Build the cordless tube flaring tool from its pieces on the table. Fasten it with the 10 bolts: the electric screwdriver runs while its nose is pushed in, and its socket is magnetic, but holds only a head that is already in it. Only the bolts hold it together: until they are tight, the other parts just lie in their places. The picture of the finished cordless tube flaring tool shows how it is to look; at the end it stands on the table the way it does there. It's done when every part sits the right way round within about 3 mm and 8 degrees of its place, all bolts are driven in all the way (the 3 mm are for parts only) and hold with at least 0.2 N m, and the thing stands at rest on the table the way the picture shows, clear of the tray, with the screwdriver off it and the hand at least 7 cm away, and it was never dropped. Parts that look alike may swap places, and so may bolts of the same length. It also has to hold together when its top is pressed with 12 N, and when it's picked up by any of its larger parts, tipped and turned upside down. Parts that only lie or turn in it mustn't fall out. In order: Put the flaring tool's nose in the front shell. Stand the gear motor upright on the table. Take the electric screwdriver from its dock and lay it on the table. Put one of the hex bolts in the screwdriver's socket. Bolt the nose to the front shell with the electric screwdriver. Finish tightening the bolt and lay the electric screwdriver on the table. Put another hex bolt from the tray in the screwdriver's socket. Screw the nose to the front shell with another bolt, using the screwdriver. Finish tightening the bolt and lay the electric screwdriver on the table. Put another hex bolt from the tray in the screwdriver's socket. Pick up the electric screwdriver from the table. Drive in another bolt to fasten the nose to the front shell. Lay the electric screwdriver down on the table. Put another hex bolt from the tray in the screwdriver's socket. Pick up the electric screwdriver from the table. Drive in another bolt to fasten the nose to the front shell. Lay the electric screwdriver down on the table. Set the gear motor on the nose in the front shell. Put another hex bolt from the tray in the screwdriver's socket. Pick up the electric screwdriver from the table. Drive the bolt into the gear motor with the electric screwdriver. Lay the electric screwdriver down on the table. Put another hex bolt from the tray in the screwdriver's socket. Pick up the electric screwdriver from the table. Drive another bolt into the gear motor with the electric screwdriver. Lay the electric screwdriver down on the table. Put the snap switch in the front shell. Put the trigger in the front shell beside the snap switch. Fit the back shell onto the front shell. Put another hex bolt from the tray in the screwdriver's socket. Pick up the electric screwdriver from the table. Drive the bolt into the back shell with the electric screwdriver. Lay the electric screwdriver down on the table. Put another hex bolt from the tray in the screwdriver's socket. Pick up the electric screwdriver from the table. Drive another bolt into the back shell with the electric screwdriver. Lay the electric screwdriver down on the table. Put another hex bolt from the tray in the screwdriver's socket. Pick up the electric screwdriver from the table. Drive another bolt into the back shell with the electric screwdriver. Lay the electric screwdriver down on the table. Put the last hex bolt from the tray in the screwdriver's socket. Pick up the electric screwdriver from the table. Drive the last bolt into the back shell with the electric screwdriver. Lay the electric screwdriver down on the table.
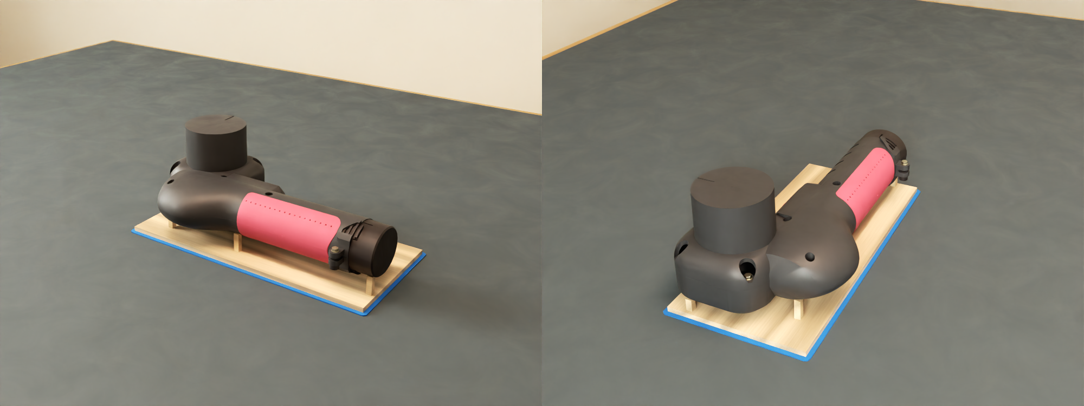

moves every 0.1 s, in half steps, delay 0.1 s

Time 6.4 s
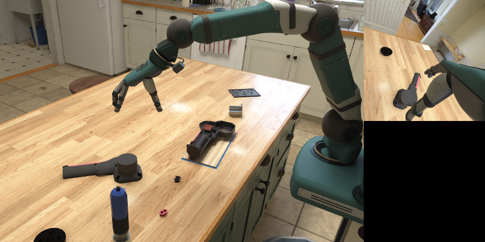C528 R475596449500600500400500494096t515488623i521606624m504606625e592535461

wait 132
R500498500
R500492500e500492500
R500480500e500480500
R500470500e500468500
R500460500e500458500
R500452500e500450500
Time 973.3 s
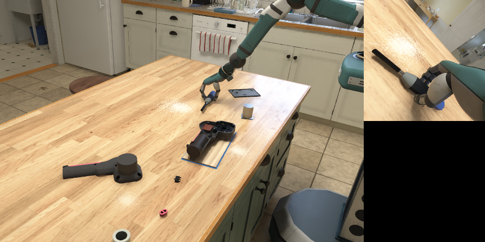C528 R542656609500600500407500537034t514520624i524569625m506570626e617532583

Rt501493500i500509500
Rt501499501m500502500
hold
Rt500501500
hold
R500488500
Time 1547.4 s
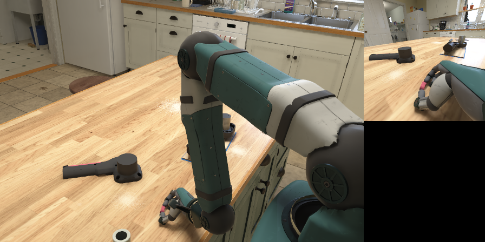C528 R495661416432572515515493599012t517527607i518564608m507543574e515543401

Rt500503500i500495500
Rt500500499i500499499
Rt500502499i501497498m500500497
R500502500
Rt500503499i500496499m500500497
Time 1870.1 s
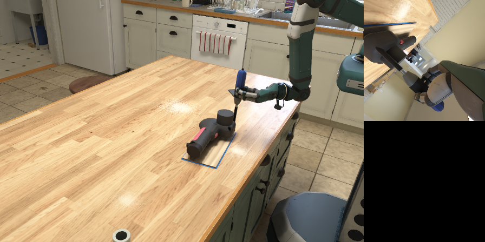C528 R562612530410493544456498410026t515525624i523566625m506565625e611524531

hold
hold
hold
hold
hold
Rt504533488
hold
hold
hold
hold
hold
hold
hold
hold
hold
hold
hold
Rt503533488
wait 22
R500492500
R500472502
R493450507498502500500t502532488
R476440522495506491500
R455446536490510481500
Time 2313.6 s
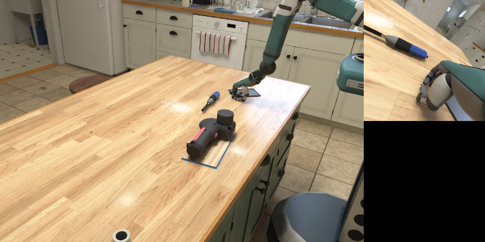C528 R579663615491599489430502571000t518537606i518558607m507543574e623525591

Ri501496501
Rt500501500i501496500
R502504496t500502500i500495500
Rt500503500
Rt500503500
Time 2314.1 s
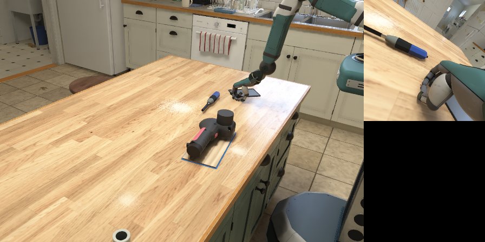C528 R579663614491599489430502571000t518539606i519552608m507543574e623525591

Rt500500499i500499499
Rt500502498i500498498m500500497
hold
Ri500497499m500500497
Rm500500497
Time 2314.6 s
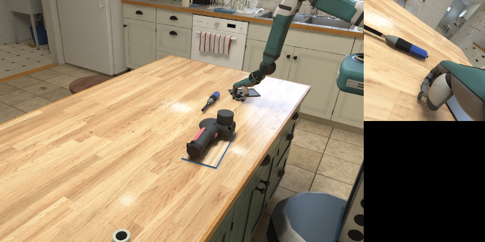C528 R579663614492599489430502571000t518539605i519552607m507543571e623525591

R502500498m500500497
R502498498m500500497
Rm500500497
R500494500m500500497
R500492500m500501498
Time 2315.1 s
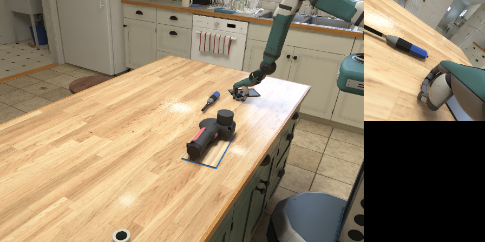C528 R579662614492599489430502571000t518539606i519552607m507543566e623524590

R500486500m500501498
R500484500
R500486500
hold
hold
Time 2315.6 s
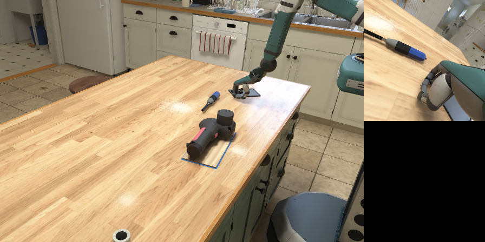C528 R579659614492599489430502571000t518539606i519552607m507544565e624522590

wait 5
R500496500t501503499i501497498
R498478498t501504499i501496498m500500499
R495460493500498502500
R472456473503492506500t500504498
R450466449507484513500m500501499
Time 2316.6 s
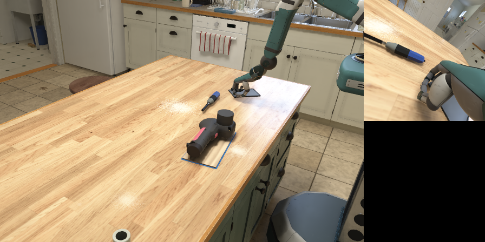C528 R578654613491599489429501570000t518539606i519552608m507544564e625516587

R435482436511480517500
R432494432510480519500
R428500427508480519500
R425500421506480519500
R429500419506480519500
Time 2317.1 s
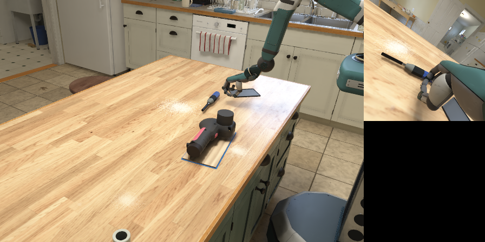C528 R561650597478597495419485557000t518539606i520552608m507545563e617520576

R435500422506480519500
R439502422506482519500
R437502422504482518500
R433502422504482518500
R432504426502484518500
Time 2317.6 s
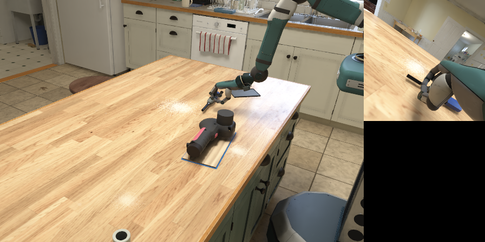C528 R545650580465594496415470543000t518539606i520552608m507545563e612525567

R439522444503488516500
R449540467501492510500
R462542495499498506500
R477528512500502502500
R492514517
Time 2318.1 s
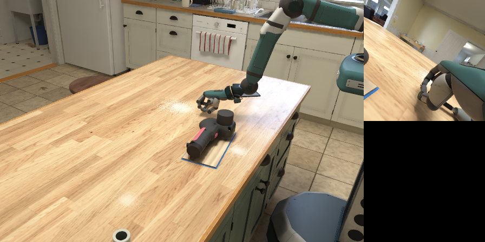C528 R530657568456589494415460534000t518539606i520552608m507545563e606538560

R501504514500502500500
hold
hold
hold
hold
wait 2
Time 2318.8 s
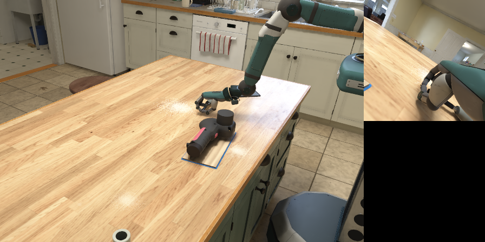C528 R529659571455589495415460535000t518539606i520552608m507545563e606540562

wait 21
Rt501504498
hold
hold
hold
hold
hold
hold
hold
hold
hold
hold
hold
hold
hold
hold
hold
Ri501495497
hold
hold
hold
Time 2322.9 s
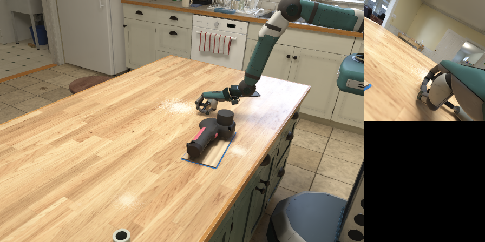C528 R529659571455589495415460535000t518539606i520552608m507545563e606540562

hold
hold
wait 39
R502500504
R503500506500502500500
R503500506
